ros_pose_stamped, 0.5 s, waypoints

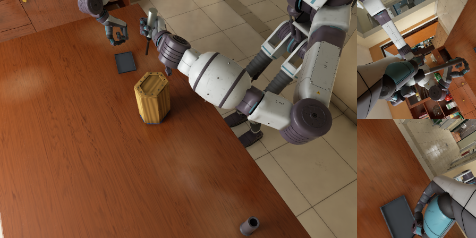R 735 -358 106, 11 33 -94, -95 -25 -19, 0, tips 24 50 133, 28 66 135, 9 55 83. L 728 -88 398, 63 -77 -13, 77 64 -2, 0, tips 85 -117 98, 31 -42 85, 7 -42 71. Base. Camera 962 710 1008, -26 -49 -83, -89 46 1
right_pose: {position: {x: 0.7353, y: -0.3581, z: 0.1060}, orientation: {x: -0.788, y: 0.590, z: 0.056, w: 0.165}}
right_gripper: {position: 0.0000}
right_thumb: {thumb_x: 0.0239, thumb_y: 0.0498, thumb_z: 0.1326}
right_index: {index_x: 0.0278, index_y: 0.0656, index_z: 0.1345}
right_middle: {middle_x: 0.0090, middle_y: 0.0549, middle_z: 0.0830}
left_pose: {position: {x: 0.7280, y: -0.0880, z: 0.3980}, orientation: {x: 0.317, y: 0.683, z: -0.286, w: 0.593}}
left_gripper: {position: 0.0000}
left_thumb: {thumb_x: 0.0852, thumb_y: -0.1170, thumb_z: 0.0975}
left_index: {index_x: 0.0311, index_y: -0.0417, index_z: 0.0855}
left_middle: {middle_x: 0.0073, middle_y: -0.0419, middle_z: 0.0710}
base: {forward: 0.0000, left: 0.0000, turn_left: 0.000}

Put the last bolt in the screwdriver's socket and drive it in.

right_pose: {position: {x: 0.7232, y: -0.3238, z: 0.1488}, orientation: {x: -0.677, y: 0.667, z: 0.099, w: 0.295}}
right_thumb: {thumb_x: 0.0242, thumb_y: 0.0519, thumb_z: 0.1316}
right_index: {index_x: 0.0286, index_y: 0.0627, index_z: 0.1333}
right_middle: {middle_x: 0.0090, middle_y: 0.0549, middle_z: 0.0824}
left_pose: {position: {x: 0.7674, y: -0.1873, z: 0.3967}, orientation: {x: 0.378, y: 0.721, z: -0.256, w: 0.520}}
left_thumb: {thumb_x: 0.0827, thumb_y: -0.1180, thumb_z: 0.0983}
left_index: {index_x: 0.0319, index_y: -0.0430, index_z: 0.0795}
left_middle: {middle_x: 0.0073, middle_y: -0.0452, middle_z: 0.0697}
base: {forward: -0.0001, left: 0.0000, turn_left: 0.000}
